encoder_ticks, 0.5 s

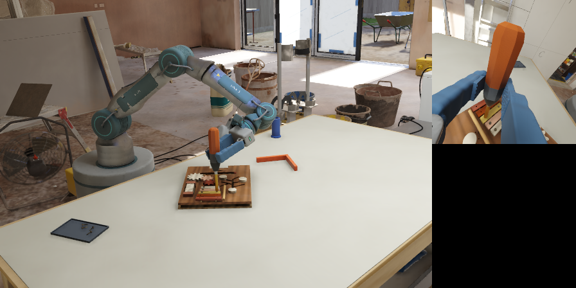R joints -26 46 80 -56 102 -45, 593 47 166, -9 -94 -33, -100 10 0, 33. Torso joints 16. Base. Camera 1688 -879 713, -71 62 -34, 67 74 -5
1757,2570,2955,1413,3205,1532,33,16,0,0,2048

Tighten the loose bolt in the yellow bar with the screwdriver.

1757,2573,2957,1413,3202,1535,20,16,0,0,2048
